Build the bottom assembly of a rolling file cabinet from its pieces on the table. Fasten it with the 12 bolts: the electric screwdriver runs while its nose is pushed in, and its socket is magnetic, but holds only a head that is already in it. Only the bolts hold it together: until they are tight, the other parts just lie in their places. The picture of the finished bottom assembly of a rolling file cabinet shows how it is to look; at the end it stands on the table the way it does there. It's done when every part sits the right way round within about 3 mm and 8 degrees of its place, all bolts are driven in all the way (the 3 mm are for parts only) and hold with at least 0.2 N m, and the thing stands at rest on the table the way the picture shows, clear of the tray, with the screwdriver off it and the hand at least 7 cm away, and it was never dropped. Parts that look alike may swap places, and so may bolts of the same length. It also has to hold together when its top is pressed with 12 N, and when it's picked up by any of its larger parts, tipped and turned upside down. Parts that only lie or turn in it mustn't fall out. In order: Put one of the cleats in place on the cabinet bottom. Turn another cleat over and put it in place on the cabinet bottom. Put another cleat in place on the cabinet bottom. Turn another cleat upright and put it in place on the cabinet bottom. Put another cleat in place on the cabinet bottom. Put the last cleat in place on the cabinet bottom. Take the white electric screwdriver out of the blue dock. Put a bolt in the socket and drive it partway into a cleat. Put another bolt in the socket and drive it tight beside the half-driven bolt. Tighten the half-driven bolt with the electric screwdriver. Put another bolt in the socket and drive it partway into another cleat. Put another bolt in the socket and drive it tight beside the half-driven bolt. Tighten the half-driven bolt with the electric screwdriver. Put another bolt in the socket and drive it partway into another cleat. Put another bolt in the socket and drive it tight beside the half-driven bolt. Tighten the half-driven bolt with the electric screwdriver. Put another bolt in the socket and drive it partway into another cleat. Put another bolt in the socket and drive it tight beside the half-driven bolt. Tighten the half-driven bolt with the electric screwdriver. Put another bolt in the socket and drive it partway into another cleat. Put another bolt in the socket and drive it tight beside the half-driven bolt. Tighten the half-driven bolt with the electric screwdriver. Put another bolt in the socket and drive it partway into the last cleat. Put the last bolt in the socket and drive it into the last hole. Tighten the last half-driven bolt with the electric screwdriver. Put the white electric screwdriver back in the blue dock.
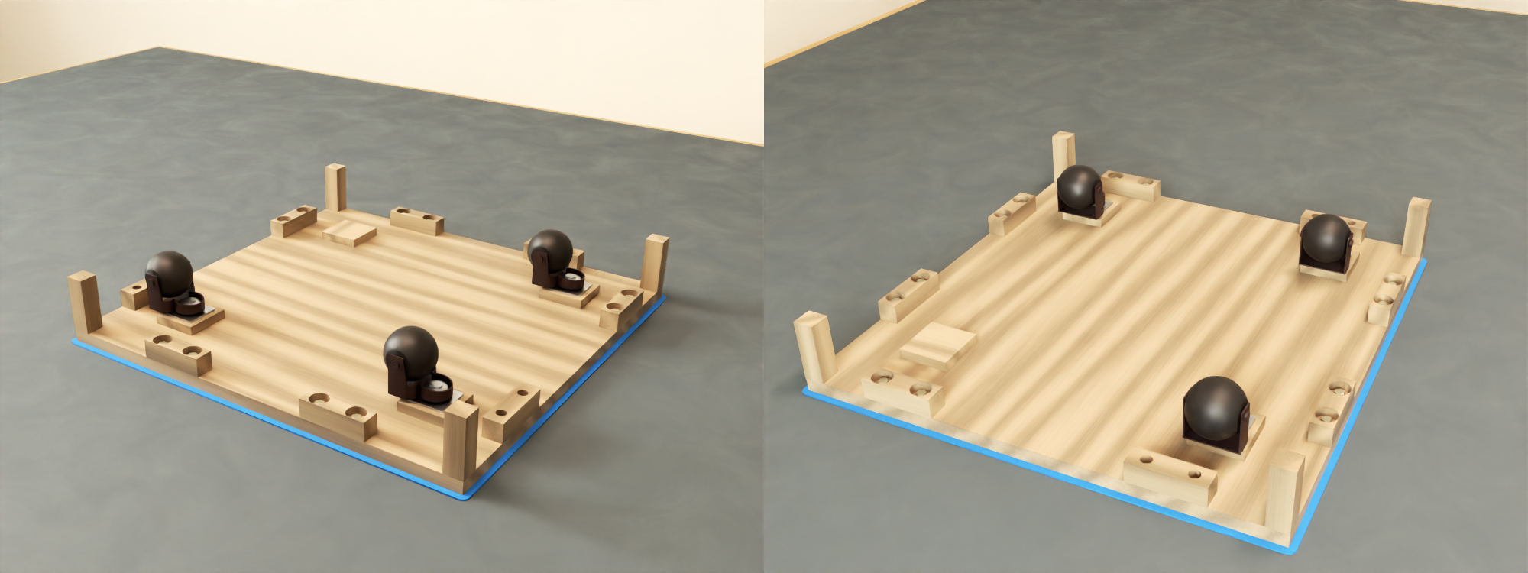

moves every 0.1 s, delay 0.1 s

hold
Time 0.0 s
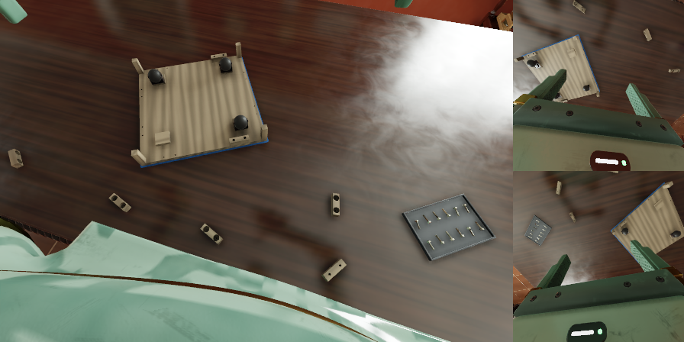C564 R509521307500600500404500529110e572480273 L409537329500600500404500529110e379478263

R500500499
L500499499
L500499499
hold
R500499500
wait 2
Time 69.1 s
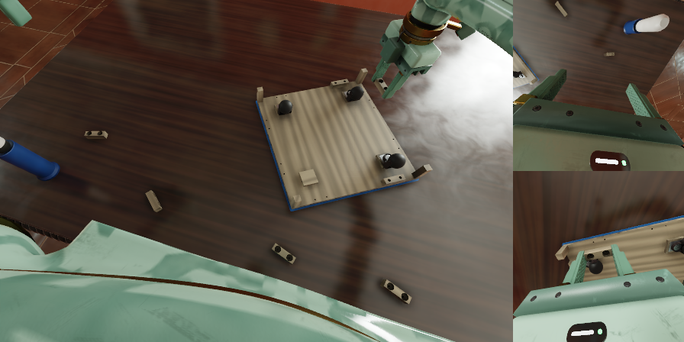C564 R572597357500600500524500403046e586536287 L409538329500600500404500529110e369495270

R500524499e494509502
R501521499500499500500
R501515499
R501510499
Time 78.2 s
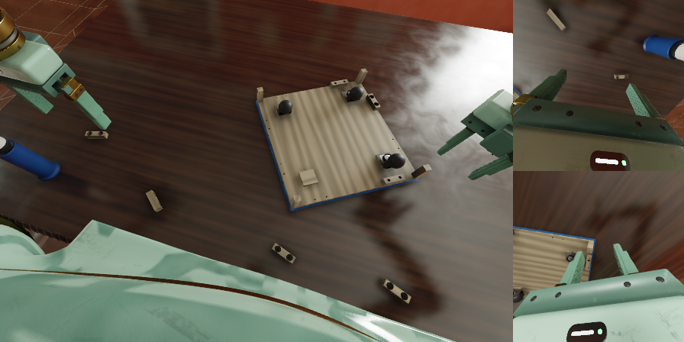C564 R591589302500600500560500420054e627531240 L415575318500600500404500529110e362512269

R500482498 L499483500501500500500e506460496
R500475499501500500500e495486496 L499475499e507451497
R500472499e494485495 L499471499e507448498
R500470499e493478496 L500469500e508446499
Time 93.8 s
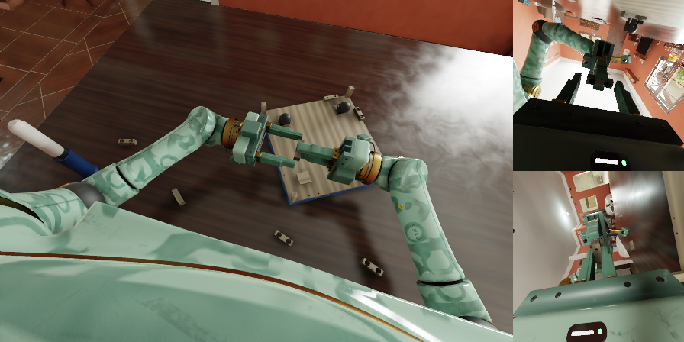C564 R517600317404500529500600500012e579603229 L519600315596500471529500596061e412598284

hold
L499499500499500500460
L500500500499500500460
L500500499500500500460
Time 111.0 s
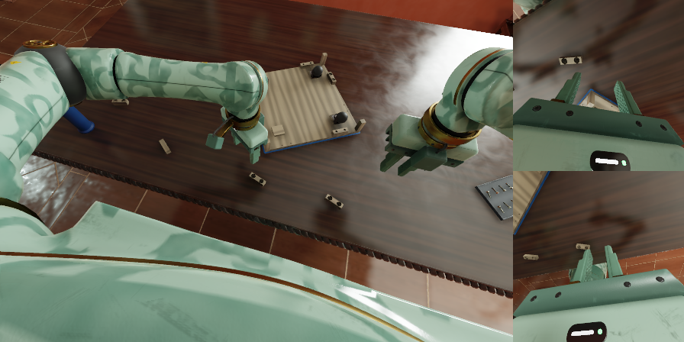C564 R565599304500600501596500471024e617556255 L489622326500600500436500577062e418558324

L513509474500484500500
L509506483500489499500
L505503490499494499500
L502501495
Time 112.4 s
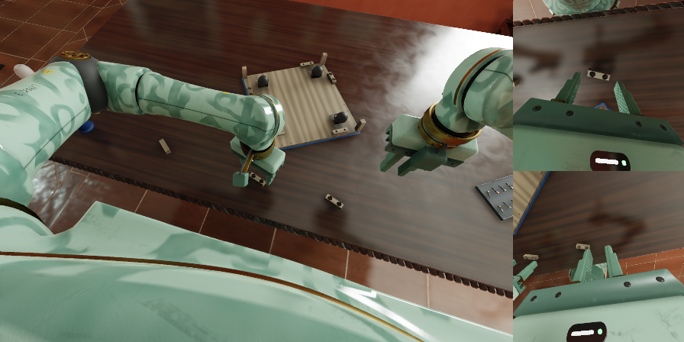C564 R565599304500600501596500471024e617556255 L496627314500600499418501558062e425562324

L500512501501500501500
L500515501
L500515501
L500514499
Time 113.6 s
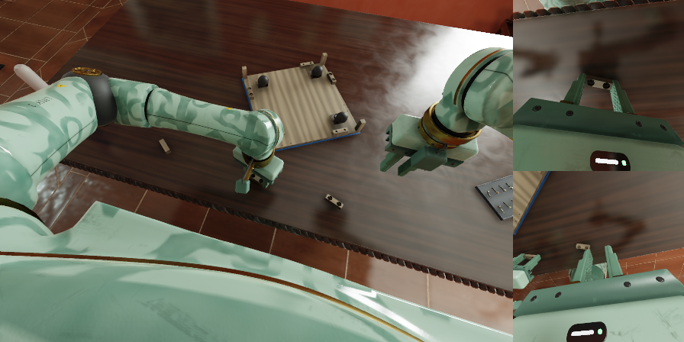C564 R565598304500600501596500471024e617556255 L496637314499600500418499558046e426568322

L500500499500500500490
L500500500500500500490
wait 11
L500499499
L500492499
L499483499500501500500
L499471504500503500500
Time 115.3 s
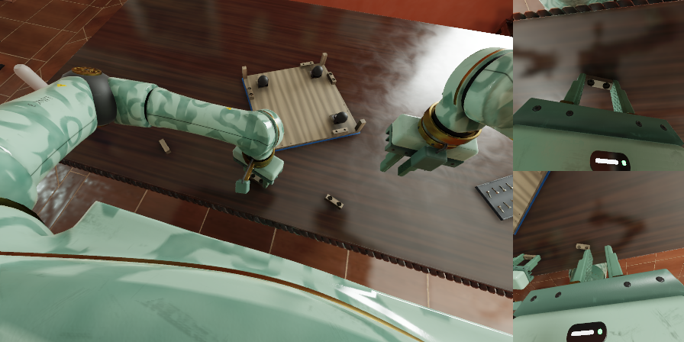C564 R565599304500600501596500471024e617556255 L496635314499600500418499557046e426567322

L499462511500505500500
L500462523499510500500
L501469534499516500500e498482507
L503481543500520501500
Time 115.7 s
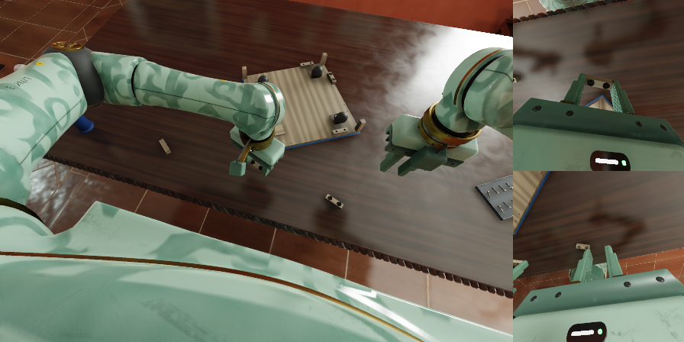C564 R565598304500600501596500471024e617556255 L496621319500600500423500564046e424558326

L504492548500522500500
L504498551501523500500
L504500551501523500500
L503503548501522500500
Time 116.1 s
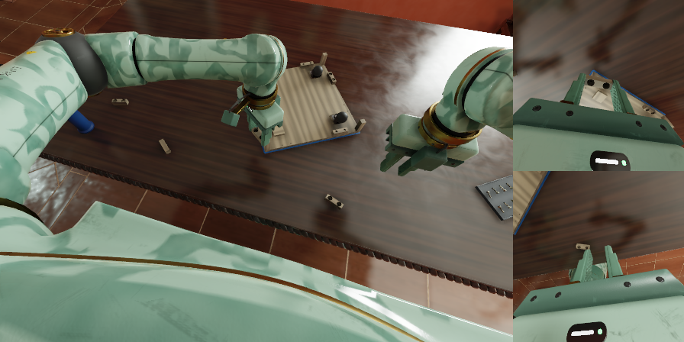C564 R565598304500600501596500471024e617556255 L497616339499600499447500585046e426555327

L502506544501519499500
L501509533501514499500
L500510520502509500500
L499507509502504500500
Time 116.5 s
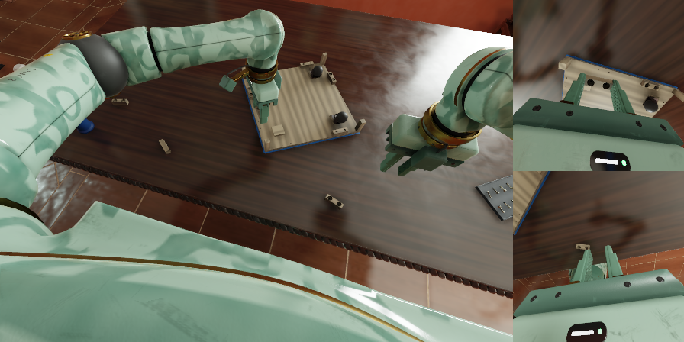C564 R565598303500600501596500471024e617556255 L498619357500600499473501596046e433557327

hold
hold
hold
hold
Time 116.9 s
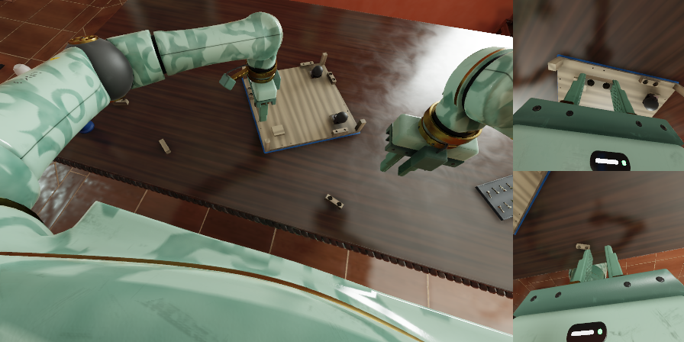C564 R565598304500600501596500471024e617556255 L498620360500600500476500597046e433558327

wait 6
L500501500
L500508500
L499516499
L499522499499500501500
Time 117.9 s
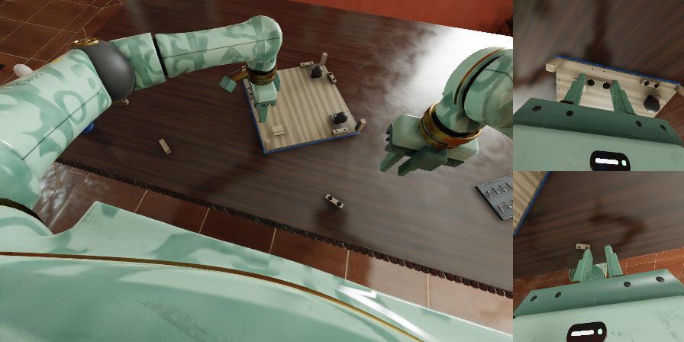C564 R565598304500600501596500471024e617556255 L498623360500600500476500597046e434559327

L499524499
L499520499
L500515499
L500509500
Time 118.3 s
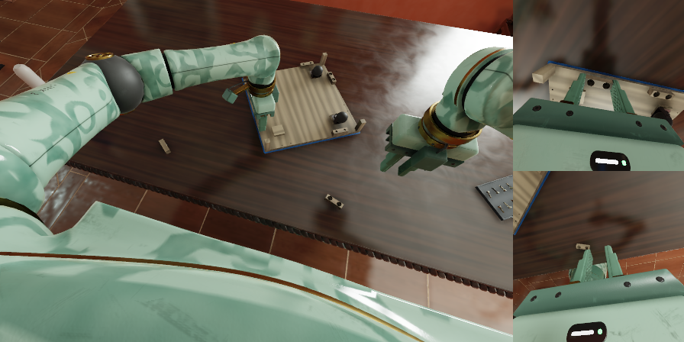C564 R565598303500600501596500471024e617556255 L497632359499600499476501597046e436563325

L500505500
hold
hold
hold
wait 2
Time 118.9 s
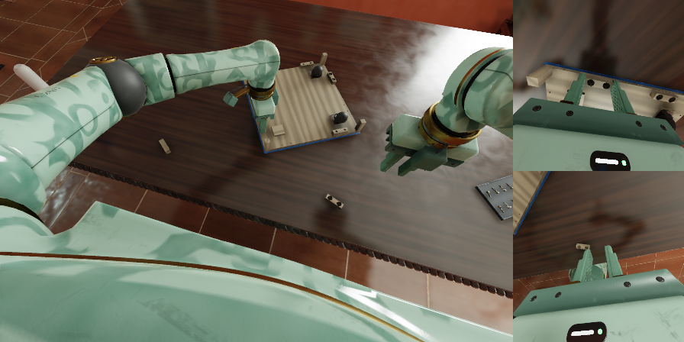C564 R565598304500600501596500471024e617556255 L498634360499600500476500597046e437565324

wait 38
L500501500500500500514
L500501500500500500508
hold
hold
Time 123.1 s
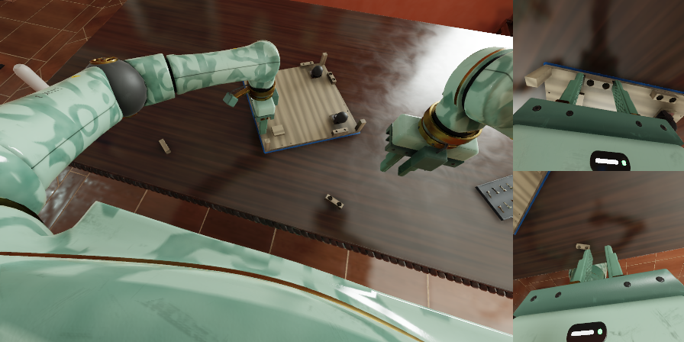C564 R565598303500600501596500471024e617556255 L498634360499600499476500597054e437565324

hold
L499491500
L498482499500501500500
L486480496500507500500
L470485493500515500500
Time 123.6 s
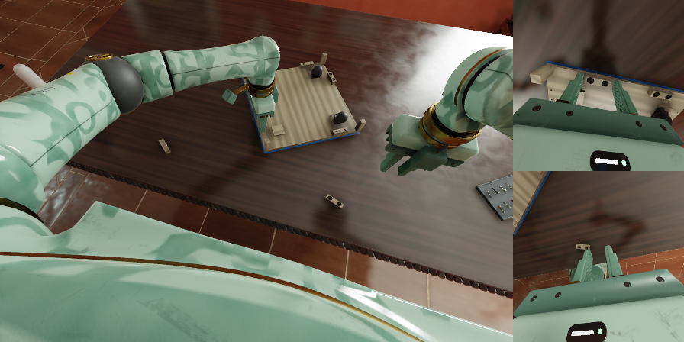C564 R565598304500600501596500471024e617556255 L497631360499600500476500597054e435563325

L457491489499521500500
L450496486499524500474
L447500485499525500500
L446502485499525500500
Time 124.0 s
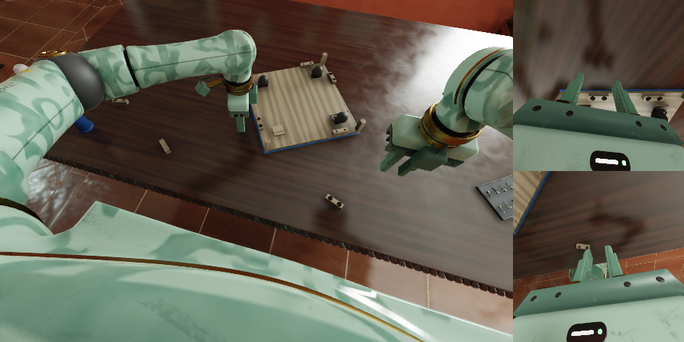C564 R565598304500600501596500471024e617556255 L482626356499600500504500600039e418561323

L447502484500525500500
L447502483500525500500
L447502484499526500500
L448501487499525500500
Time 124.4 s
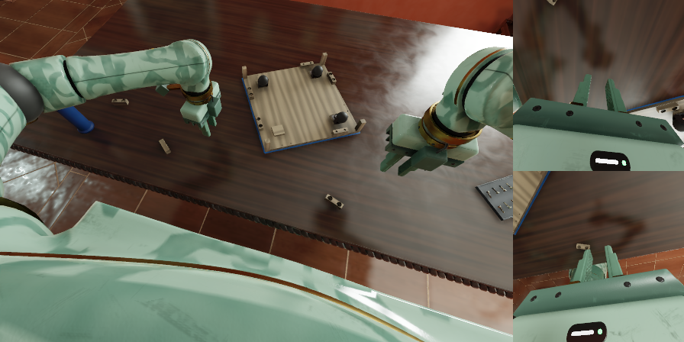C564 R565598304500600501596500471024e617556255 L459627349500600501539500592028e397559314

L450500488500525500500
L452498488500524501500
L458498488499521501500
L467498490499516500500
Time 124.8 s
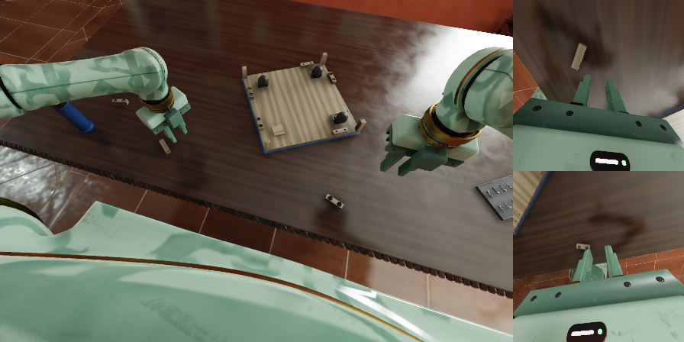C564 R565598304500600501596500471024e617556255 L438627344500600501570500571028e381553303

L479500493500511500500
L489501497500506500500
L496501499
hold
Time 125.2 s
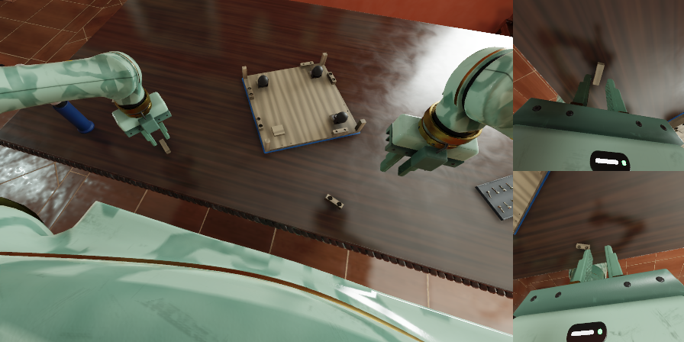C564 R565598304500600501596500471024e617556255 L428627341500600500582500558028e375549297

hold
hold
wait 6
L500503499
L501511499
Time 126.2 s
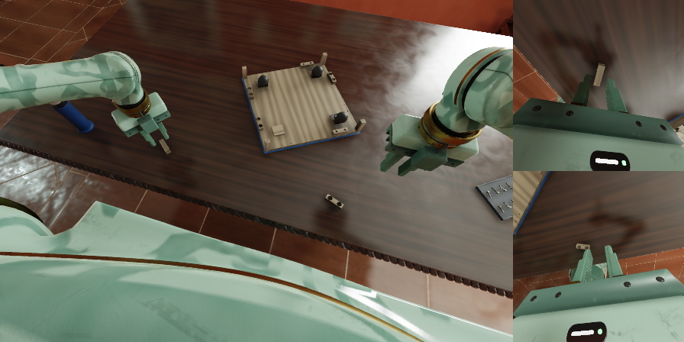C564 R565598304500600501596500471024e617556255 L428627341500600500582500558028e375549297

L501516499
L501517499
L500515499
L501513499
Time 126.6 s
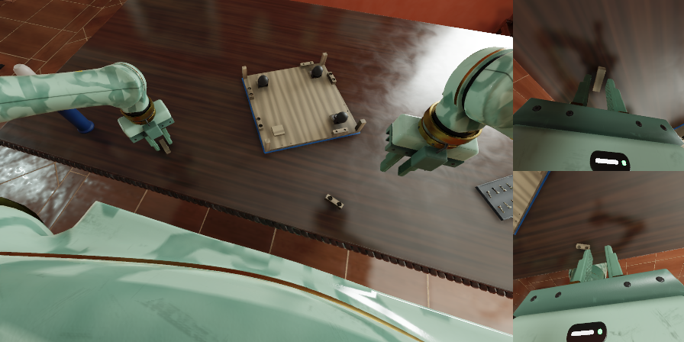C564 R565598304500600501596500471024e617556255 L428634341500600500582500558028e376552298

L501510499
hold
L500502500500501500473
hold
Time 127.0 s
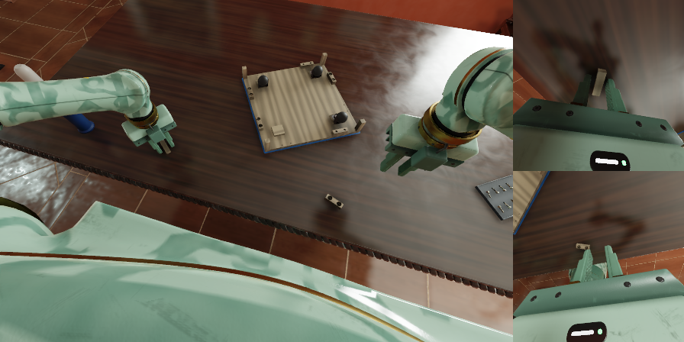C564 R565598304500600501596500471024e617556255 L428637341500600500582500558028e377553298

L500501500500500500500
hold
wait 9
R498499501500502500536 L501497500
R494499504501506501500 L503489500500501499500
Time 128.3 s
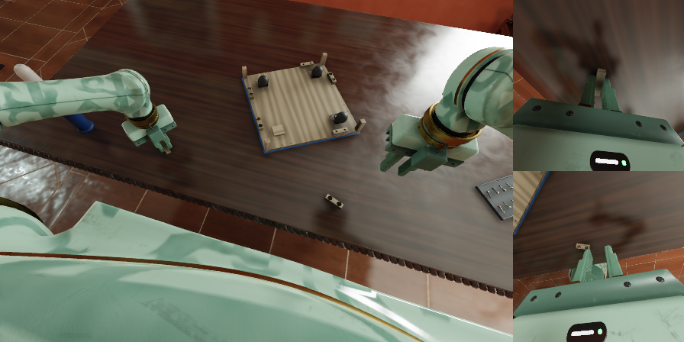C564 R565598304500600501596500471024e617556255 L428637341500600500582500557013e377553298

R487498508502513503500 L510478501498504497500
R478496512503521504500 L522471502494510493500
R472495516503528505500 L533472502491517489500
R468495520503532507500 L541477501490522484500
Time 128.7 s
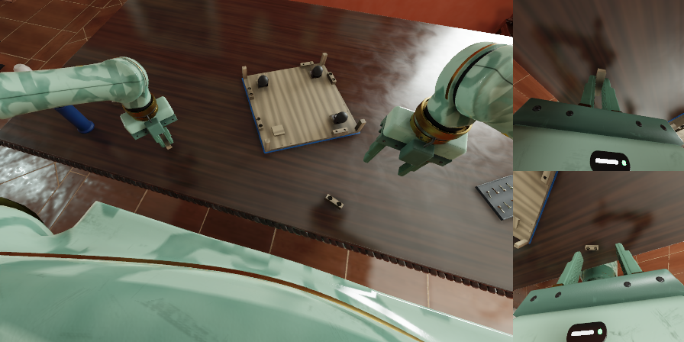C564 R560598307497600503589504454060e615555259 L433629341505600496586498551013e377552300

R467495521503534508500 L546481500490523481500
R466496520502534509500 L547483500491523479500
R465496520502534510500e481505518 L548484499493523478500
R464495521501535511500 L550482497495522477500
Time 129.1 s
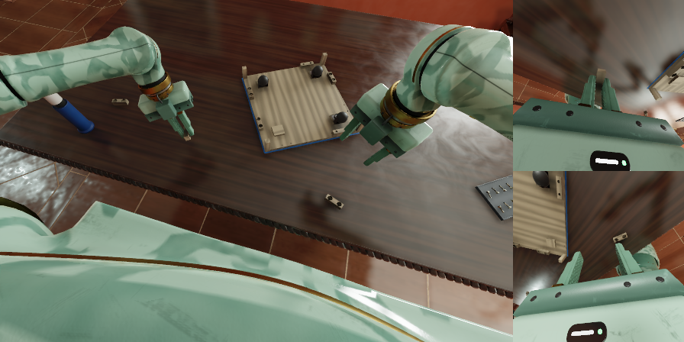C564 R546596315489599510556514418060e609555268 L452620341525594477595480522013e384555306

R464495521500535511500 L551480496496521476500
R464494522499534511500 L551480497496521475500
R464494522499533512500 L551480498497519474500
R463494522498533513500 L551481499499517473500
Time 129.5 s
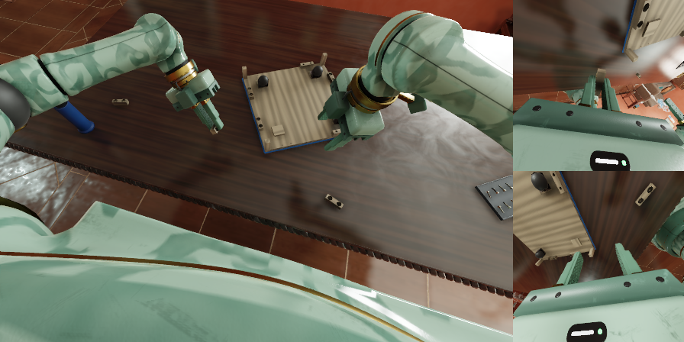C564 R530594324481597517506518402060e600556276 L473612340546579459585448495013e396561313

R463494521498533514500e475506515 L549481499500516472500
R464493521497533514500 L547482500501515472500
R468494519497529513500 L541484500502512475500
R475496515497522510500 L531487500502508480500
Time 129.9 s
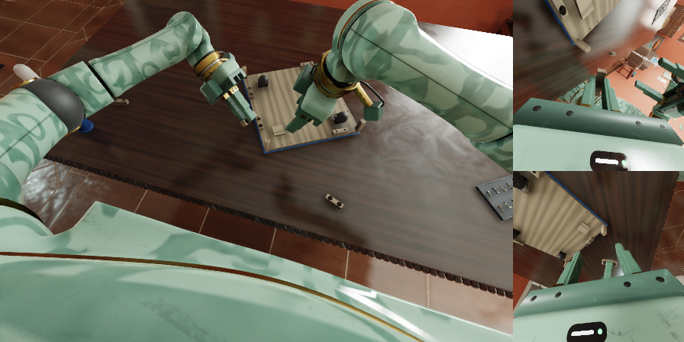C564 R515592333473593524456510411060e589557283 L494604340561556445554419477013e411569317

R482498509498516508500 L520491500501504486500
R489499505499510505500 L511495499500502492500
R495499502500504502500 L505497499500501496500e508506497
R498499500500501501500
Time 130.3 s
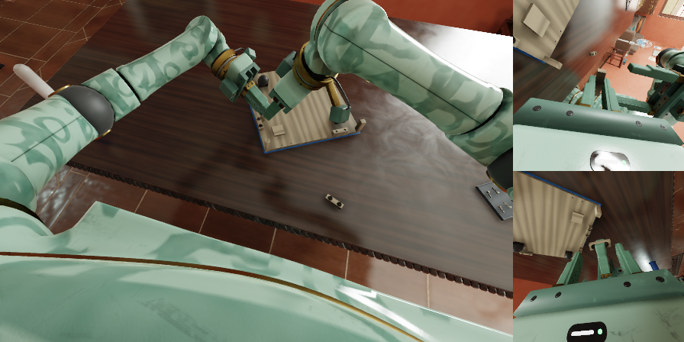C564 R506591338469591528434501425060e583557286 L504600340568543440533410472013e420573318

hold
hold
hold
hold
hold
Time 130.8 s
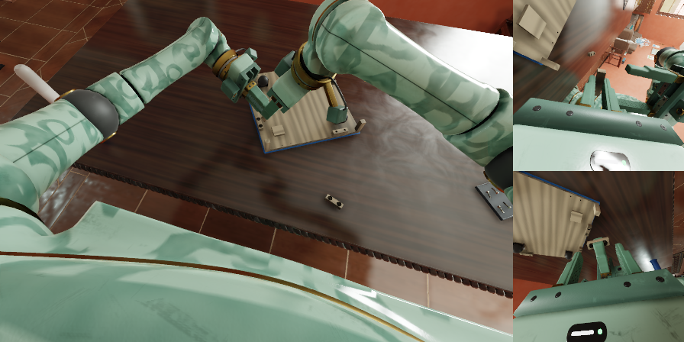C564 R506591338468590528434500425060e583558286 L504600340568542440531409472013e421574317

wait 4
R499503500
R497511502
R495517503
R494517504
R494514505501499500500
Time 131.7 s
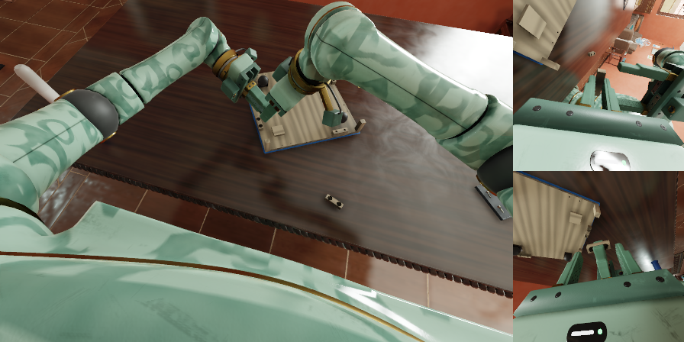C564 R505595339468591528434500425060e582560285 L504600340568542440531409472013e421574317

R495512504
R497509502
hold
hold
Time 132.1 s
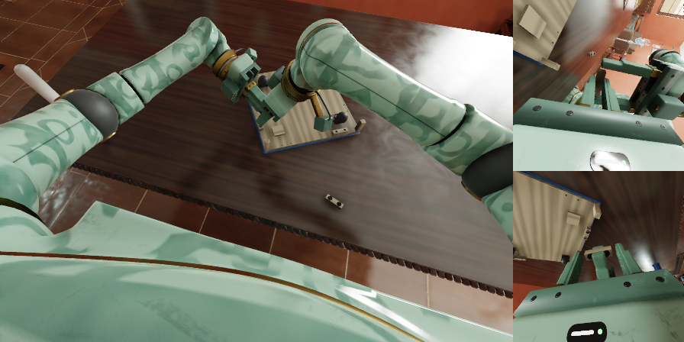C564 R503601341468590528434500425060e579563285 L504600340568542440531409472013e421574317

hold
R500499500500500500460
R500500500500500500460
R499500500500500500460
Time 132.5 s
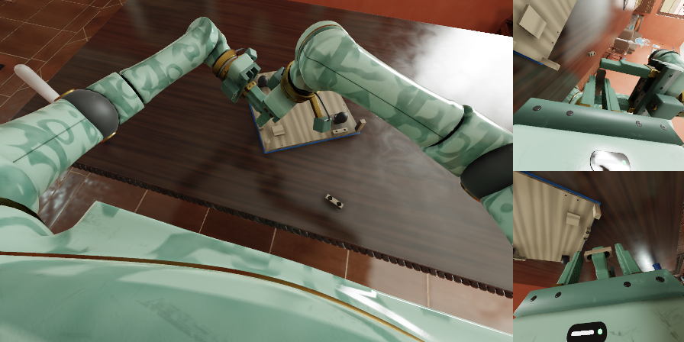C564 R503601341468590529434500425046e579563285 L504600340568542440531409472013e421574317

R500499499500500500490
R500499499500500500490
R500500499500500500490
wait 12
L500500500500500500514
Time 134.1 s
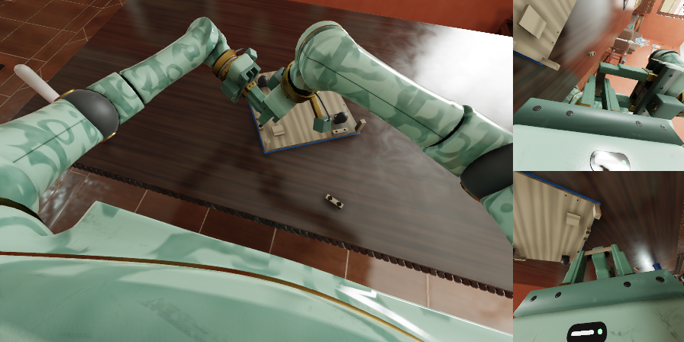C564 R503601341468590529434500425046e579563285 L504600340568542440531409472013e421574317

L500500500500500500511
R499499500
L500499499
L498498500
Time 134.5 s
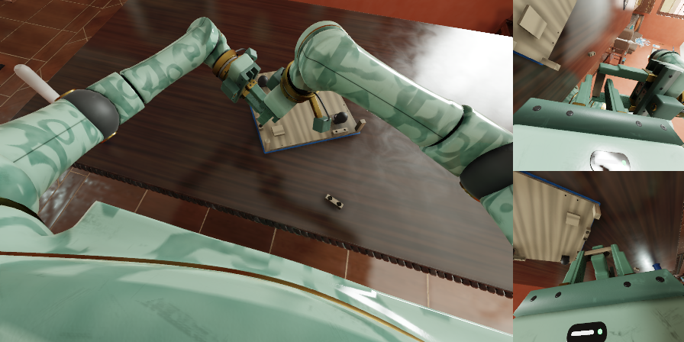C564 R502601341468590528434500425046e579563285 L504600340568542440531409472024e421574317

L493495505
L487491510502500501500e497495503
L481484514506500506500
R501501499499501499500 L478477513510500512500
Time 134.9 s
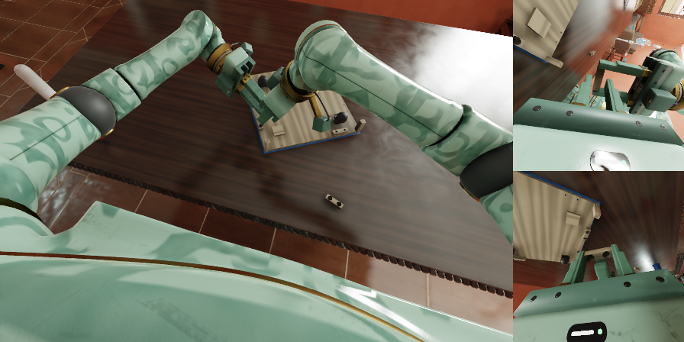C564 R502601341468590528434500425046e579563285 L501598343567544441533410470024e420573317

R505505499496505498500 L478471509516500519500
R509510499493510497500 L479469504521501524500
R514517499489515496500 L479469501523501526500
R518522500486519493500 L479470501524500527500
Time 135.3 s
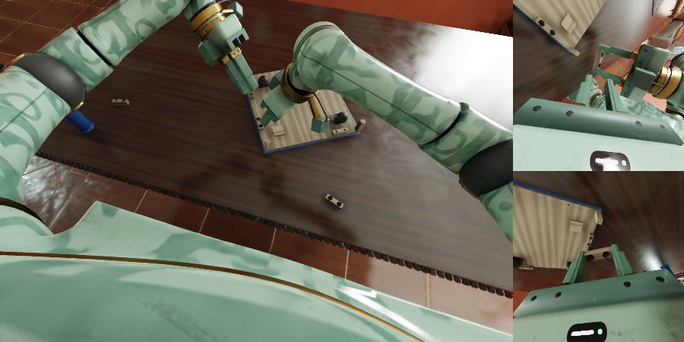C564 R505604341474593524427497432046e578563286 L491586347550575456556434450024e413561322

R519525501484523491500 L479470503524500527500
R519525501485524490500 L479470504522501526500
R518524501488521490500 L481473503519501523500
R515519501491517492500 L485478501516500519500
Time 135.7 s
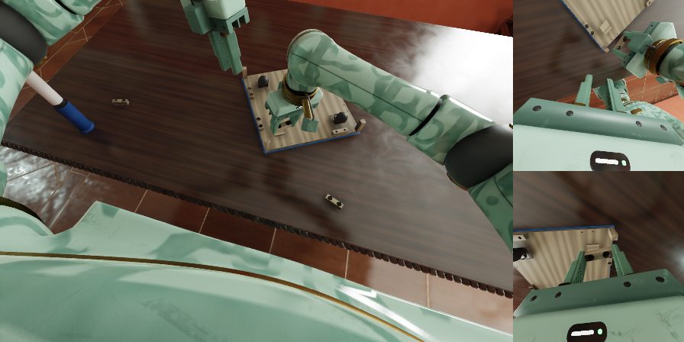C564 R513615342491599508408495460046e573561288 L482574348516598486573479435024e410543326

R510513500494512494500 L490486500511500513500
R506507500497508496500 L495492500506501507500
hold
L500498500500500501500
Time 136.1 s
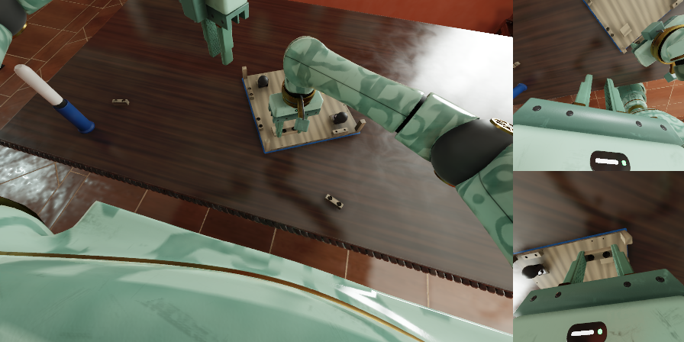C564 R517620342500600501403500476046e568560290 L479569348500600500574500433024e411532328

R500500499 L500499500
hold
R500500499499500500500
hold
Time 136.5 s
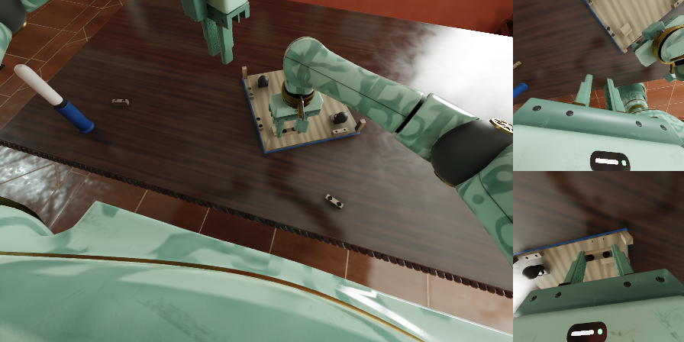C564 R517620342500600501403500476046e568560290 L479568348500600500574500433024e412532328

hold
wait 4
R500501500
R500509499
R500517498500499501500
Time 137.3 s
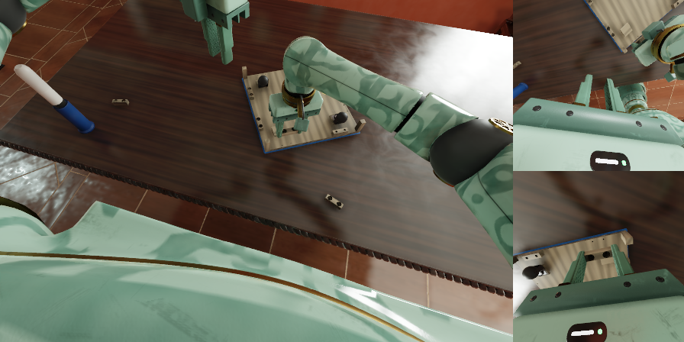C564 R517621342500600500403500476046e567560290 L479568349500600500574500433024e412532328

R500522498
R500523498
R499520497
R500516497501500500500
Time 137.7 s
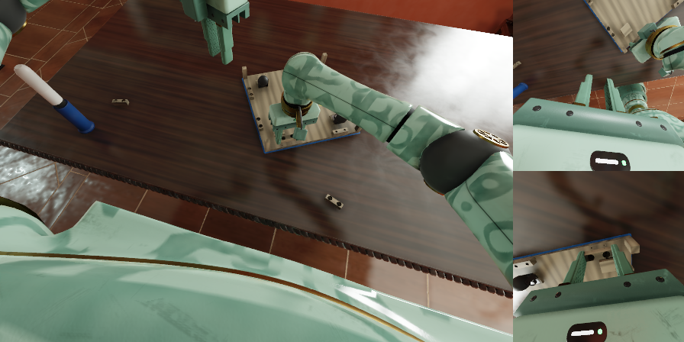C564 R517629341499600500403499475046e565564288 L479568348500600500575500433024e412532328

R500510499
R501505501
hold
hold
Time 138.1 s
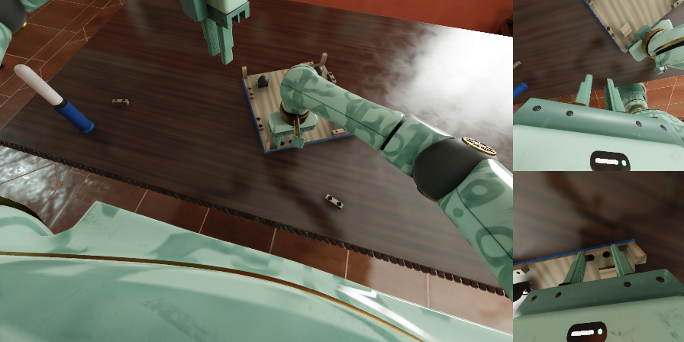C564 R517634341499600501403499475046e564567287 L479568349500600500574500433024e412532328

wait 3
R500501500
R501501501
R501501502500499500500
hold
hold
